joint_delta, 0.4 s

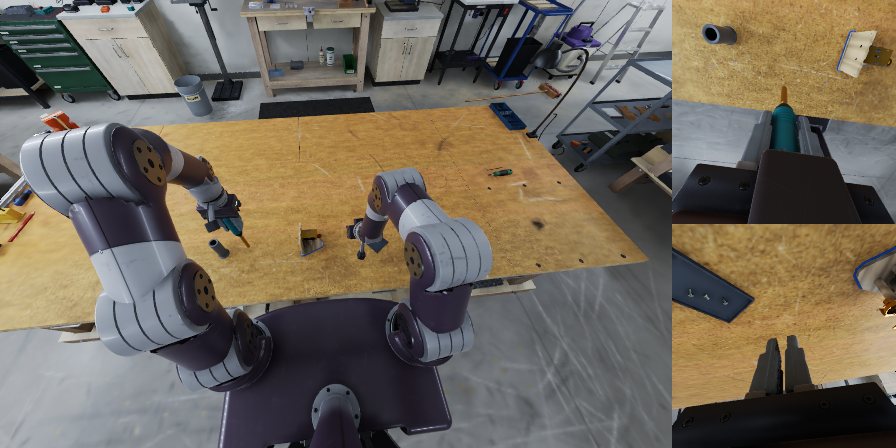R joints -7 28 65 80 -2 -28 5, 483 -130 118, 56 9 -82, -9 99 5, 10. L joints 13 14 22 105 0 39 -16, 412 271 323, 1 0 -100, -4 -100 0, 30. Torso joints 806. Base. Camera 11 -6 908, 54 -6 -84, -10 -99 0

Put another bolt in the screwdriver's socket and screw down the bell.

R578717225474505801424500 L551491512491497508482470 T503 B500500500
